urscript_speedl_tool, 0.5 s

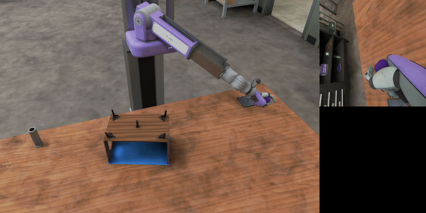R 614 944 1179, 90 20 39, 16 68 -72, 0, tips 36 65 102, 19 31 73, 6 29 74, -8 26 69, -20 27 69. Base. Camera 1031, -2 64 77, 100 3 0

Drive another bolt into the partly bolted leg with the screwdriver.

speedl(in_tool([0.023, -0.033, -0.012, 0.01, 0.04, -0.14]), a=5)
rq_move(255)
set_thumb([0.000, 0.000, 0.000])
set_index([0.000, 0.000, 0.000])
set_middle([0.000, 0.000, 0.000])
set_ring([0.000, 0.000, 0.000])
set_little([0.000, 0.000, 0.000])
set_base([0.000, 0.000, 0.000])
